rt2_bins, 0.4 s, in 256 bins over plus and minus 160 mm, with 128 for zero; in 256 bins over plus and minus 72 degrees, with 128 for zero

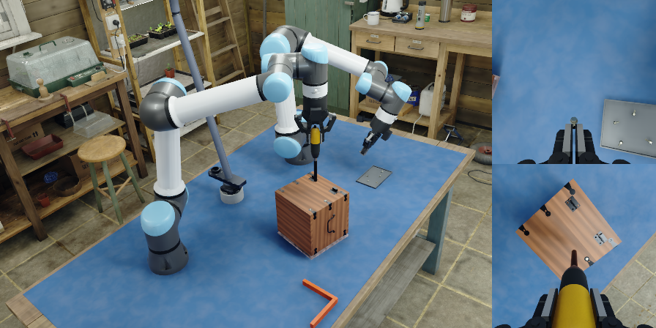R 440 -11 439, 0 -2 -100, 80 60 -1, 29. L 426 369 186, -34 -27 -90, -9 96 -25, 2. Camera 1166 -1089 1183, -59 60 -54, 75 65 -10

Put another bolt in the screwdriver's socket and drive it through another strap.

0 113 169 142 128 128 128 197 134 62 162 123 156 144 255
